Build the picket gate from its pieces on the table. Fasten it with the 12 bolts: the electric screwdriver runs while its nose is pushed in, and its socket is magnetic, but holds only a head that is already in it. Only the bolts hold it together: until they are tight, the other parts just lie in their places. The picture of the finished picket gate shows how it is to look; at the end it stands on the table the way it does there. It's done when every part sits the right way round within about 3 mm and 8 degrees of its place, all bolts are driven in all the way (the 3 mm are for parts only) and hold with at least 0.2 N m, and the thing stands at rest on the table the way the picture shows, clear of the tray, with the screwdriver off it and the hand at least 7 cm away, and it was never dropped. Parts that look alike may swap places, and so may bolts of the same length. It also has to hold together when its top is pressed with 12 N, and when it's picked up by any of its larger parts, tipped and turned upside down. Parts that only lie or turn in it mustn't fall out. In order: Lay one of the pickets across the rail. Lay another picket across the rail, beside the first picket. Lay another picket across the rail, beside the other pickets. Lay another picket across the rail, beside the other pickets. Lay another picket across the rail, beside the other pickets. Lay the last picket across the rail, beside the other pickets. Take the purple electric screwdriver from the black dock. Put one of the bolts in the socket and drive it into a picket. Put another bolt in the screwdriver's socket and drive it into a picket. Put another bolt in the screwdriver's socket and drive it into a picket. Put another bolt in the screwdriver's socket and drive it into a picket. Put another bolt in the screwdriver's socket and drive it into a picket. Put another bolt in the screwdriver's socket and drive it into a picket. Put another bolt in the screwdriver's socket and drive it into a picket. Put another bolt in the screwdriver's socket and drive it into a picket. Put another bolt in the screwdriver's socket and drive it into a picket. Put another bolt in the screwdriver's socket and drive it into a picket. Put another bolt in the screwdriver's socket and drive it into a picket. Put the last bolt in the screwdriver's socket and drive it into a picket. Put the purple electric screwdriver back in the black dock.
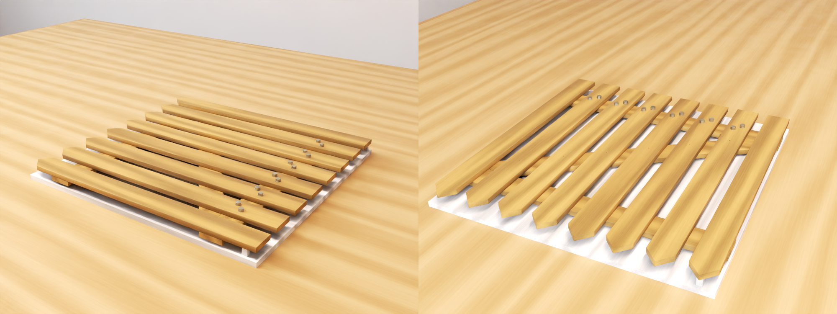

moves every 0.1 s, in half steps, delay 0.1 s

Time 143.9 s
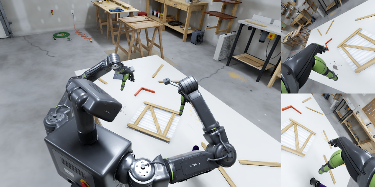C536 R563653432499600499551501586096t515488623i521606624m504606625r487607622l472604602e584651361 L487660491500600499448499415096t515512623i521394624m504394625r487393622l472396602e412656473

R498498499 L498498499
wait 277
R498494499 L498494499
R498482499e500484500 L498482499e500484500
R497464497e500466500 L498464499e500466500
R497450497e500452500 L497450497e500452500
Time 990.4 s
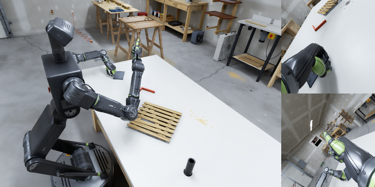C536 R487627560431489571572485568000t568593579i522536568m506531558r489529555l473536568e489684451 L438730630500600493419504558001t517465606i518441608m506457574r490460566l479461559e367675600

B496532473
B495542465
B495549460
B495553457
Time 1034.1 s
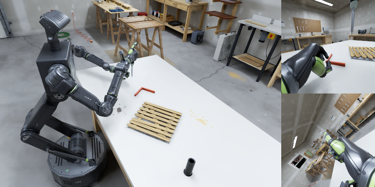C536 R485635574470489595595484528000t568594579i522536567m506531558r489529555l473536568e451691466 L478712590551563442417553485001t517465606i518441608m506457574r490460566l479461560e367676642

R497492497500496500500 L488504524527518504500e532418534
R497492497498496499500 L487504525527520504500
R495494496498496499500 L487508525526520506500
R495490496 L487506525526520506500
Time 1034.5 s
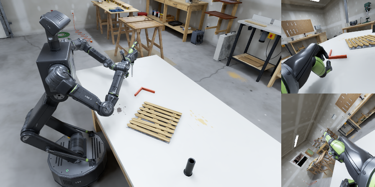C536 R485634574467489594594484531000t568594579i522536567m506531558r489529555l473536568e453690465 L476714596541576450414551507001t517465606i518441608m506457574r490460566l479461560e372661648

R495490496500496500500 L484508526526520506500e526438509
R495490496500496500500 L483508527526522506500
R498492496498496499500 L482510529528524507500
R497490497498496499500 L485508531528524507500
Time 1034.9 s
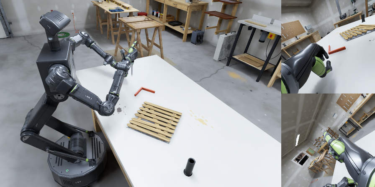C536 R484633574465489593593484534000t568594579i522536567m506531558r489529555l473536568e455687463 L472717604530587462416543532001t517465606i518441608m506457574r490460566l479461560e379644650

R497492497500496500500 L483510533526526509500e529454496
R495494496500496500500e504492498 L482510534526528509500
R495492496498496499500 L482512534525528507500e522474495
R495490496498496499500 L481514536523528506500e517486496
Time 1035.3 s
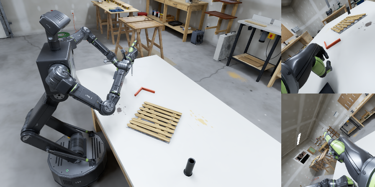C536 R484632574462489592592485536000t568594579i522536567m506531558r489529555l473536568e456686463 L469720611520594473421532553001t517465606i518442608m506457574r490460566l479461560e383637650

R495490496500496500500 L481514536522530508500e517492496
R497492497500496500500 L480512538522532508500
R498492496 L480512540519532508500e517502496
R498490496498496499500e507486495 L479514542516532508500
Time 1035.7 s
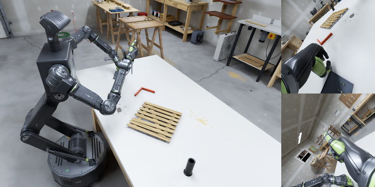C536 R484631574460489591591485539000t568594579i522536567m506531558r489529555l473536568e458684462 L464723620510598485434518573001t517465606i518441608m506457574r490460566l479461560e386634649

R495490496 L476518542514534509500e514520496
R495488496501496498500e506482492 L480514543513534506500e513530497
R496496499500496500500 L475520547511534506500e513536497
R497486497500496497500e506478492 L478514549506536505500e522530492
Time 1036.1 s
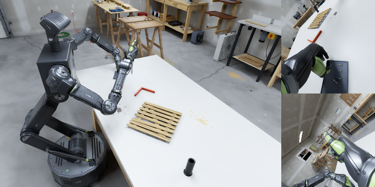C536 R483629573457488590590484541000t568594579i522536567m506531558r489529555l473536568e459683461 L459727630502600493454507588001t517465606i518442608m506457574r490460566l479461560e388639648

R497500497497496500500 L475522547505534507500
R497486495 L480514543502528504500
R495494496500496500500 L483516527500522503500
R495490496 L490510515500512503500
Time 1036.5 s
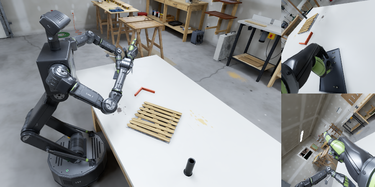C536 R483629573455489589589485543000t568594579i522536567m506531558r489529555l473536568e460680460 L454732640497600496475504597001t517465606i518442608m506457574r490460566l479461560e393644647

R497492497498496499500 L496504505
R497492497498496499500 L498502499500502500500
R497490497498496499500
R495492496 L500500497
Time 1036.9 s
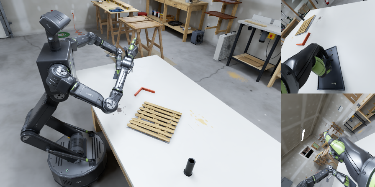C536 R483627573452489587587484546000t568594579i522536567m506531558r489529555l473536568e461678460 L454734641496600495479504598001t517465606i518442608m506457574r490460566l479461560e396646646

R497494495500498500500 L498500499
R498494496500498500500
hold
R497496497
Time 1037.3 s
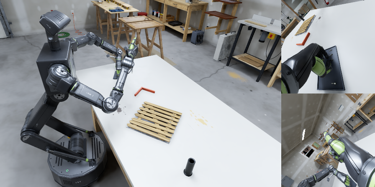C536 R483627573451489586587484547000t568594579i522536567m506531558r489529555l473536568e461678460 L454734641496600495479504598001t517465606i518442608m506457574r490460566l479461560e396647645

hold
hold
hold
hold
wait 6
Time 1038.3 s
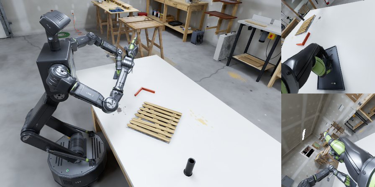C536 R482627573451489586587485547000t568594579i522536567m506531558r489529555l473536568e461677460 L454734641496600495479504598001t517465606i518442608m506457574r490460566l479461560e396646645

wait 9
L498498496
L494500495
L491500495
L493502496
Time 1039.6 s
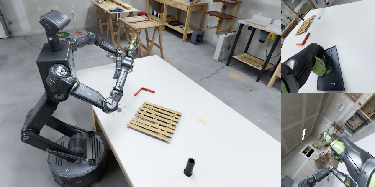C536 R483627573451489586587485547000t568594579i522536567m506531558r489529555l473536568e461677460 L453735641496600496479504598001t517465606i518442608m506457574r490460566l479461560e395646646

L495504496
L497506497
L498506496
L498504496
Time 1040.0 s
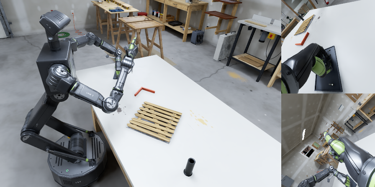C536 R482627573451489586587485547000t568594579i522536567m506531558r489529555l473536568e461677460 L452736641496600495479504598001t517465606i518442608m506457574r490460566l479461560e395647646

L498504499
L498504499
L498496499
L497496497
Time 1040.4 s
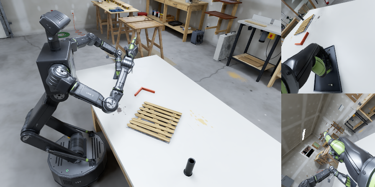C536 R482627573451489586587484547000t568594579i522536567m506531558r489529555l473536568e461677460 L453737641497600495479504598000t518464606i518442607m506457574r490460566l479461560e396648645

hold
hold
hold
hold
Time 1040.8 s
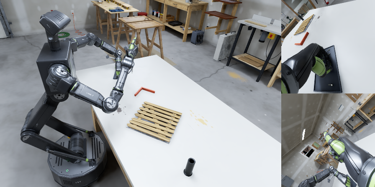C536 R482627573451489586587485547000t568594579i522536567m506531558r489529555l473536568e461677460 L453737641496600495479504598000t517465606i518442608m506457574r490460566l479461560e395648645

hold
L498498499
L497498503
L496500507
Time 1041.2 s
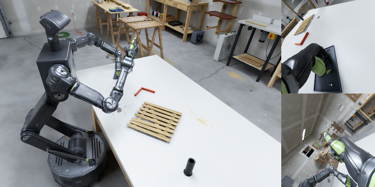C536 R482627573451489586587485547000t568594579i522536567m506531558r489529555l473536568e461677460 L452737641496600495479504598000t517465606i518442608m506457574r490460566l479461560e395648645

L495500512
L495500512
L495500509t500501501
L495500506
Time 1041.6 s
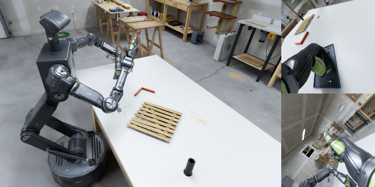C536 R482627573451489586587485547000t568594579i522536567m506531558r489529555l473536568e461677460 L452737644496600495479504598000t518464606i518442607m506457574r490460566l479461560e396649645

Li500500501
hold
Lt500502502
L497500500i500499501
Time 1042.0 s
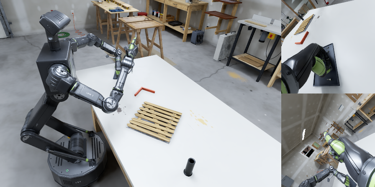C536 R482627573451489586587485547000t568594579i522536567m506531558r489529555l473536568e461677460 L452737644496600495479504598000t518464606i518442608m506457574r490460566l479461560e396649645

hold
hold
L497502500
hold
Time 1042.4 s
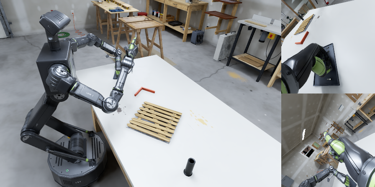C536 R482627573451489586587485547000t568594579i522536567m506531558r489529555l473536568e461677460 L452737644496600495479504598000t518464606i519441608m506457574r490460566l479461560e396649645

L498504499t500499501i500503500
Lt500497501i500505500
Lt500497500
Li501505500
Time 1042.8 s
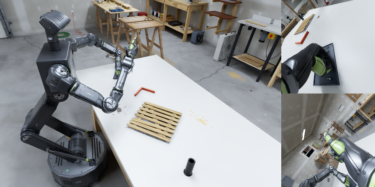C536 R482627573451489586587484547000t568594579i522536567m506531558r489529555l473536568e461677460 L452737645496600495479504598000t518462606i519444608m506457574r490460566l479461560e396649645

Lt500501500i500502500
L497502497t500499499i500503499m500500498r500499498l500500498
Lt500498499m500500497r500500497
Lt500497499i500503499m500500497r500500497l500500497
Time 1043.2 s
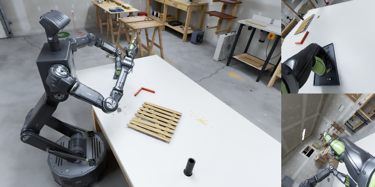C536 R482627573451489586587485547000t568594579i522536567m506531558r489529555l473536568e461677460 L452737644496600495479504598000t518461605i519447607m506457573r490460565l479461559e396649645

Lt501496498i501504498m500500497r500500497
Lt501495498m500500497r500500497l501500498e480530502
L496498499t500497499m500500497r500500497l501499498
L494492501i500502499m500500497r500500497l501499498
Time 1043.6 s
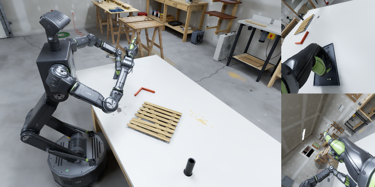C536 R483627573451489586587485547000t568594579i522536567m506531558r489529555l473536568e461677460 L452737644497600495480504598000t518461605i519447607m507457569r490460562l479460556e395651645

L498484499t500498499m500500497l500500498
L500480497t500500501i500501500m500499498r500499499l500500498
L498482496m500499500l499500500
L498488496m500500502r499499501l500500501
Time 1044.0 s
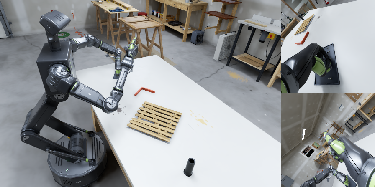C536 R483627573451489586587485547000t568594579i522536567m506531558r489529555l473536568e461678460 L452735645496600495479504598000t518460605i519447607m507456566r490460559l479460554e392651646

Lt500499499m500500503r499500502
Lr500500502l501500501
hold
Ll500500501
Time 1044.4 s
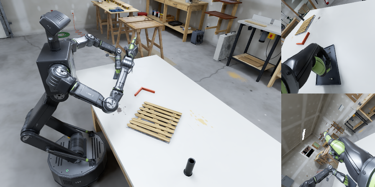C536 R482627573451489586587485547000t568594579i522536567m506531558r489529555l473536568e461678460 L452734644496600496479504598000t518461606i519447608m507456568r490459560l479460555e392650646

hold
hold
hold
Lm500500501
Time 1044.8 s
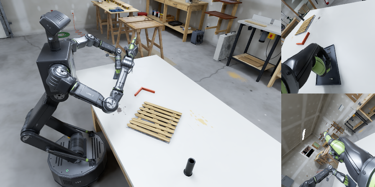C536 R482627573451489586587485547000t568594579i522536567m506531558r489529555l473536568e461678460 L452734644496600495479504598000t518461606i519447608m507456568r490459561l478460556e392650646

hold
hold
hold
hold
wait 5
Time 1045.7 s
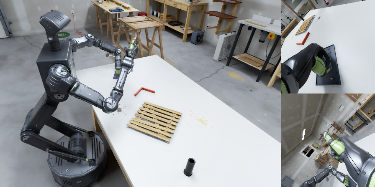C536 R482627573451489586587485547000t568594579i522536567m506531558r489529555l473536568e461678460 L452734644496600495479504598000t518461606i519447608m507456569r490459561l478460556e392650646

hold
hold
hold
hold
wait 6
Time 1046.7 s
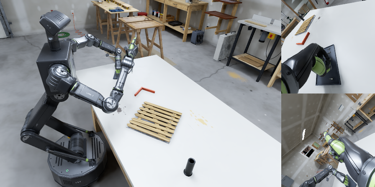C536 R482627573451489586587485547000t568594579i522536567m506531558r489529555l473536568e461678460 L452734644496600495479504598000t518461606i519447608m507456569r490459561l478460556e392650646

hold
Li500502499
hold
hold
hold
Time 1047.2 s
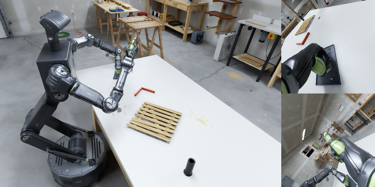C536 R482627573451489586587485547000t568594579i522536567m506531558r489529555l473536568e461678460 L452734644496600495479504598000t518461606i519448607m507456569r490459561l478460556e392650646

hold
hold
R499498494 L497496497501498498500
R503502487498502499500 L497492497499496494500
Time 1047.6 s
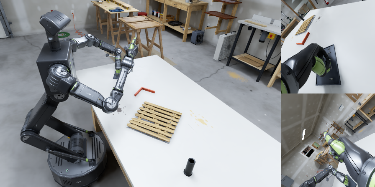C536 R482627573451489586587485547000t568594579i522536567m506531558r489529555l473536568e461678460 L452734644496600496479504598000t518461606i519448607m507456569r490459561l478460556e392650646

R509508474498504499500 L497488497498492490500
R516516459500506500500 L493482496494486482500
R520522447500508500500 L491478495493480476500
R524524439500510500500 L489474494493478474500
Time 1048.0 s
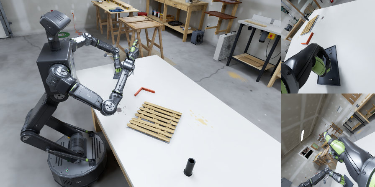C536 R486630567454489588588485544000t568594579i522536567m506531558r489529555l473536568e460679455 L451732644507600493472509596000t518461606i519448607m507456569r490459561l478460556e386649648

R527526439500510497500 L491472492494476472500
R528530438498510499500 L491472492494474472500
R528530438500510500500 L492472491494474472500
R528528438500510500500 L493474489496474473500
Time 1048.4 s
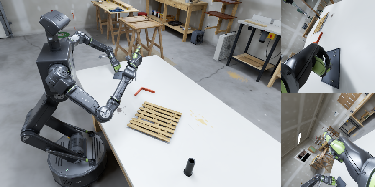C536 R493637553462489592592485536000t568594579i522536567m506531558r489529555l473536568e454683442 L450725643530595493456521587000t518461606i519448607m507456569r490459561l478460556e366646651

R527526439500510500500 L493474489495472475500
R527526439498510499500 L492472488495472475500
R527528439498510499500i500502495 L491470485495472475500
R528528438500510500500 L494470482492472475500
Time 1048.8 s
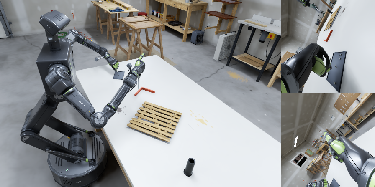C536 R499643542468489594594484530000t568594579i522536567m506531558r489529555l473536568e449686437 L450720641546589497445531578000t518461606i519448607m507456569r490459561l478460556e357643651

R527528439500510500500 L495470481491474477500
R528528438498510499500 L495468478490474481500
R528530438498510499500 L496464473487472484500
R527530439501510498500 L498460467485472490500t501499500
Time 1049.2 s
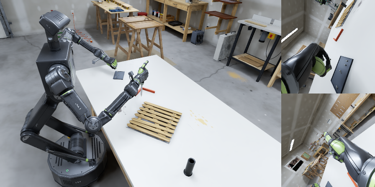C536 R506650529476489596596485523000t568594579i522536567m506532558r489529555l473536568e442690432 L450714637559581502436545563000t518461606i519448607m507456569r490459561l478460556e349640650

R527528439500510500500 L499456463483474499500
R527528439500510500500 L500454456482476509500
R528528438500510500500 L502456453485480519500
R527528439500510500500 L504460451488486527500
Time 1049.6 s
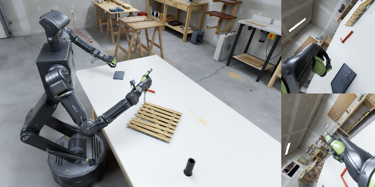C536 R512657516483489598598484515000t568594579i522536567m506532558r489529555l473536568e436694430 L450705629556583503425550544000t518461606i519448607m507456569r490459561l478460556e342638648

R527526439498510499500e484506492 L504464457492490532500
R528528440498510499500 L503470461495492535500
R531528437500510500500 L505474463496496536500
R529528439500510500500 L505474465498498537500
